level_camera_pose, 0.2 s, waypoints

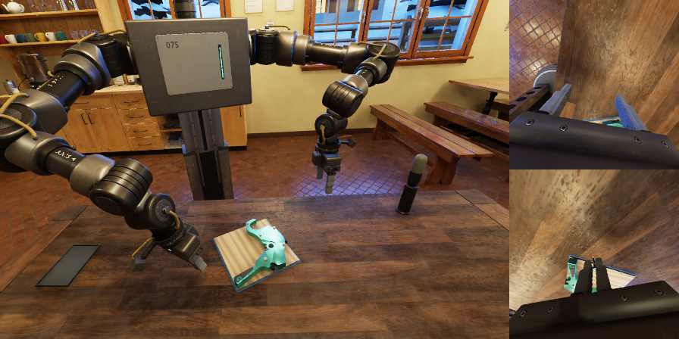R -166 489 387, 30 95 11, -81 19 55, 8. L 216 430 656, 0 100 0, 8 0 -100, 80. Base. Camera 572, -2 49 87, 100 5 0
R459622347530595511419519555008 L554608414500600500508500400080 B500500500

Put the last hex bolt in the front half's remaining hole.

R471622346525596515431507572000
